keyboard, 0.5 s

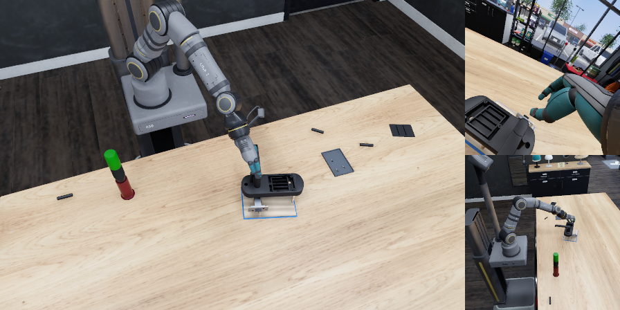R 80 837 605, 36 93 -10, 9 -14 -99, 13, tips 13 22 104, 13 57 106, 6 37 61. Base. Camera 1789, 0 79 62, 100 0 0

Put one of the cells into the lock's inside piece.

> a51 f23 w18 i5 e3 l26 middle 0 0 1
